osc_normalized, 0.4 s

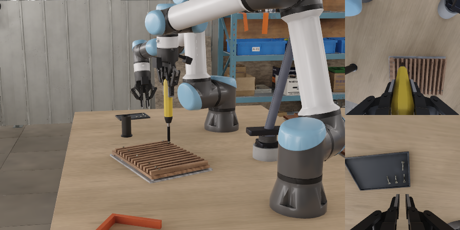R 372 -671 72, -4 30 -95, -99 -12 0, 12. L 336 -109 235, -2 -1 -100, -37 93 0, 29. Camera 569 1569 539, -14 -96 -23, -99 15 0

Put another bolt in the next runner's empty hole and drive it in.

[0.000, 0.000, 0.000, 0.000, 0.000, 0.000, 0.71, 0.001, 0.000, -0.043, 0.000, 0.000, 0.000, 0.55]
